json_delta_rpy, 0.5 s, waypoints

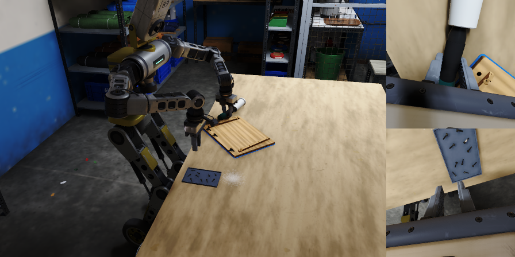R 399 -288 131, 0 0 -100, -1 -100 0, 26. L 384 222 18, 4 13 -99, 95 -32 0, 29. Base. Camera 822 -1346 888, -33 80 -51, 93 36 -4

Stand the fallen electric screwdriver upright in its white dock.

{"right": {"position": {"x": 0.0, "y": -0.7, "z": -0.1}}, "left": {"position": {"x": 1.6, "y": 2.2, "z": 15.2}, "rotation": {"roll": -5.0, "pitch": 1.6, "yaw": 0.1}, "grip": 0.18}, "base": {"forward": 0.0, "left": 0.1, "turn_left": 0.0}}
